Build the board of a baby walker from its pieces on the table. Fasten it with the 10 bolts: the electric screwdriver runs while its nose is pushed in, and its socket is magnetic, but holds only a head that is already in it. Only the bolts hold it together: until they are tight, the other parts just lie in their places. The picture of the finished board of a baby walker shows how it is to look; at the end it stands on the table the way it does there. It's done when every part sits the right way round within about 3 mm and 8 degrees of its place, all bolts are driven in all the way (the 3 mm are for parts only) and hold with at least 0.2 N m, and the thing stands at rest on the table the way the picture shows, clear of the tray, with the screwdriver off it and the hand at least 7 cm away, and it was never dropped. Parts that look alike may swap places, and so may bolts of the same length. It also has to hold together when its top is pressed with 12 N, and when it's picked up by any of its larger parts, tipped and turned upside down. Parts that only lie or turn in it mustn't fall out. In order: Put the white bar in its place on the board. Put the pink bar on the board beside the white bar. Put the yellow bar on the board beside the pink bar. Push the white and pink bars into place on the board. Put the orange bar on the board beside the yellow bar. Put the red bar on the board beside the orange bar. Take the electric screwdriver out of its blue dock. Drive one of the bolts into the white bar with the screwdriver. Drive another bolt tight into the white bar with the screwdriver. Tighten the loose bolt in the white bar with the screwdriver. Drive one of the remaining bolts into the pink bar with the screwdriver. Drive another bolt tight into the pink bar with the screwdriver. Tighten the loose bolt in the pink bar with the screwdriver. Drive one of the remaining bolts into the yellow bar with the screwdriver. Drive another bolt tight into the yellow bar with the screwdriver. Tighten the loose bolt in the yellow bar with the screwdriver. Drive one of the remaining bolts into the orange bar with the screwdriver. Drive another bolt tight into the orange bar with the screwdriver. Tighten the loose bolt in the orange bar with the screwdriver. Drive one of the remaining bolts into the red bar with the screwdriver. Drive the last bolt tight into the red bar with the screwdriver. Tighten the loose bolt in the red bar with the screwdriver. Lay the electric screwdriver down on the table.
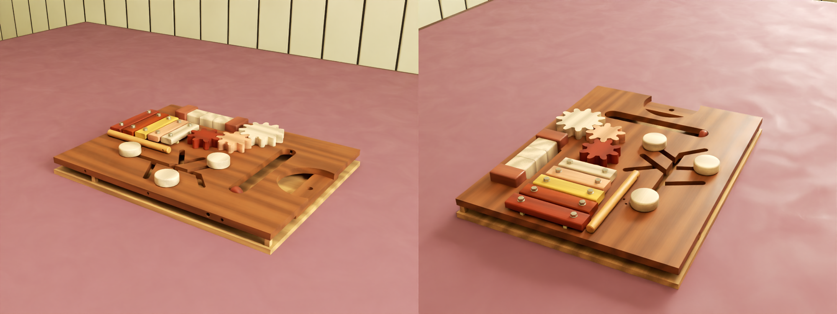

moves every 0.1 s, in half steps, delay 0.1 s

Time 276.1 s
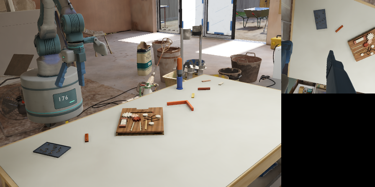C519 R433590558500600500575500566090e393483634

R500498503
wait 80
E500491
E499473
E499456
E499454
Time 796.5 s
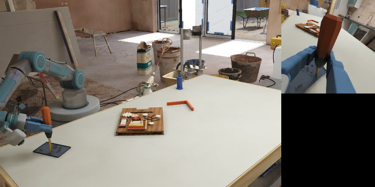C519 R395637556590537524526500404033e363575623

R499498504
hold
R501498502
R501498502
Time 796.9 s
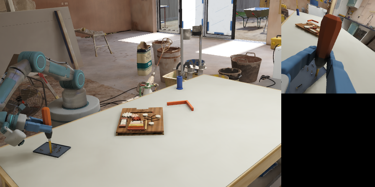C519 R395638556590537524526500404033e363575623

R501498504
R499500504
R499496502
hold
hold
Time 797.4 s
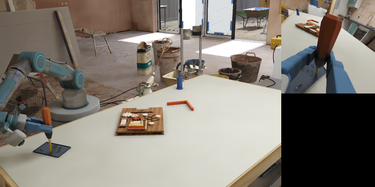C519 R395638556590537524526500404033e363575623

hold
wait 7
R494498507500506500500
R485498510500516500500
R475496516500524500500
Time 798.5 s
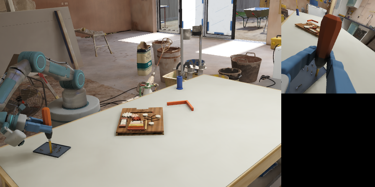C519 R394638556590537522523500403033e361572625

R474496517500526502500
R475498518500528502500
R478498520500528502500
R477496523500528500500
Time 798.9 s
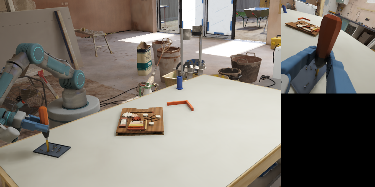C519 R389638559593537502503499400033e358562634

R480498522502528500500
R481498523502530502500
R483496526500530502500
R485496529500530502500
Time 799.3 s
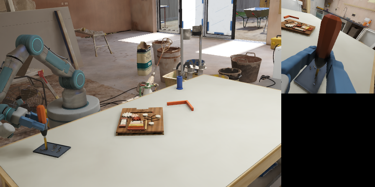C519 R385638563591537481480500402033e357553644

R488496527500530500500
R489496528500530500500
R492496531502528499500
R495496530503524501500
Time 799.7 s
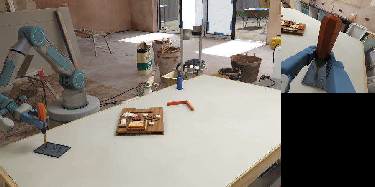C519 R382638569584537461458499409033e359544653

R498496528501518502500
R502496529500512500500
R503498529
R503496520
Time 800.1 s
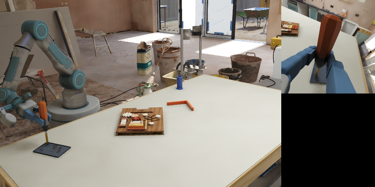C519 R382638575579537451447500415033e361540659

R501498509
hold
hold
hold
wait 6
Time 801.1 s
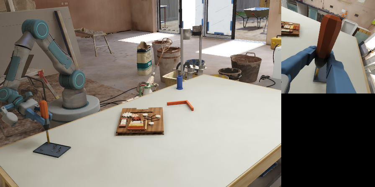C519 R382638576579537451447500415033e361540660

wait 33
R502496503
hold
R501496506
R501496506
hold
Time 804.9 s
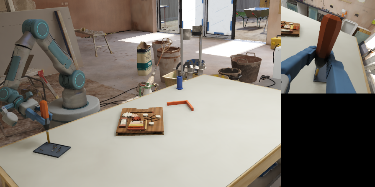C519 R382638576579537451447499415033e361540660

R501498506
hold
R500496504
hold
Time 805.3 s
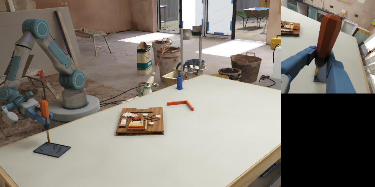C519 R382638577579537451447499415033e361540660

hold
hold
hold
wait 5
R502492503
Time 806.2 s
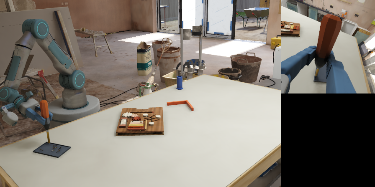C519 R382638577579537451447499415033e361539660

R505486501504500502500
R508482498506500506500
R516486492509500515500
R525496487515502524500
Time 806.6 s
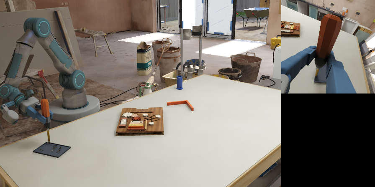C519 R383636576577542452447500415033e363538662

R532500483520504528500
R533504482521504529500
R531506482519502530500
R531510482520502530500
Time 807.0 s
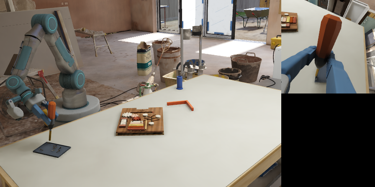C519 R391638571563566460446501416033e374533666

R530514483520504530500
R529516483519504528500
R527516487518502527500
R524518486518502526500
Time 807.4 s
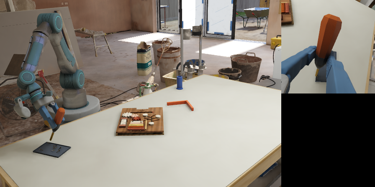C519 R398642567546583470444501417033e381534664

R523520487518504526500
R521522488518504526500
R519526489520502528500
R517530490520502528500
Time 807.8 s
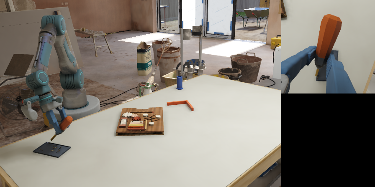C519 R402648564527594482442501419033e387537657

R514528492515504524500
R508522497510502517500
R503510500
R500502503501500502500
